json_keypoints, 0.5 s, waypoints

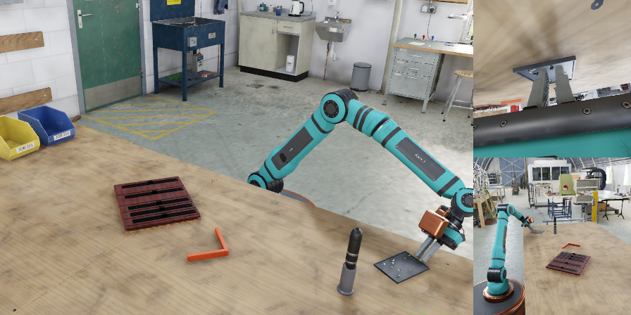R 418 759 26, 62 -34 -71, 47 88 -1, 12. Base. Camera 1671 808 858, -77 -47 -43, -54 84 5
{"arm": {"points": [343.4, 799.1, 110.7, 410.8, 744.7, 26.1, 425.6, 772.9, 25.8]}, "base": [0.0, 0.0, 0.000]}

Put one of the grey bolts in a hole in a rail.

{"arm": {"points": [346.3, 802.8, 108.3, 410.9, 745.3, 23.7, 427.1, 772.6, 23.3]}}
